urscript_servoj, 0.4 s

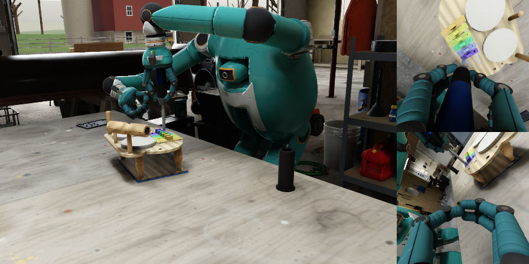R joints 47 57 -23 94 -51 68 -117, 472 -127 121, -8 95 -30, 66 -18 -73, 0, tips 0 -6 128, 12 5 130, -12 4 130. L joints 112 48 -70 85 -82 99 17, 532 92 205, -5 3 -100, 69 -72 -5, 17, tips 0 18 145, 12 -18 146, -12 -16 147. Torso joints 415. Base. Camera 1105 1008 383, -59 -76 -26, -79 62 -3
servoj([0.8166, 0.9880, -0.4026, 1.6393, -0.8913, 1.1941, -2.0458]) # right
rq_move(255) # right
set_thumb([0.000, -0.006, 0.128]) # right
set_index([0.012, 0.005, 0.130]) # right
set_middle([-0.012, 0.004, 0.130]) # right
servoj([1.9506, 0.8350, -1.2151, 1.4874, -1.4312, 1.7324, 0.2911]) # left
rq_move(220) # left
set_thumb([0.000, 0.018, 0.145]) # left
set_index([0.012, -0.018, 0.146]) # left
set_middle([-0.012, -0.016, 0.147]) # left
set_torso([0.415])
set_base([0.000, 0.000, 0.0000])

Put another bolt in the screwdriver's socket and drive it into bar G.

set_thumb([0.000, -0.005, 0.128]) # right
set_index([0.012, 0.003, 0.129]) # right
set_middle([-0.012, 0.004, 0.129]) # right
servoj([1.9740, 0.8520, -1.1667, 1.4924, -1.3852, 1.7343, 0.2987]) # left
rq_move(251) # left
set_thumb([0.000, -0.007, 0.132]) # left
set_index([0.012, 0.008, 0.134]) # left
set_middle([-0.012, 0.002, 0.139]) # left
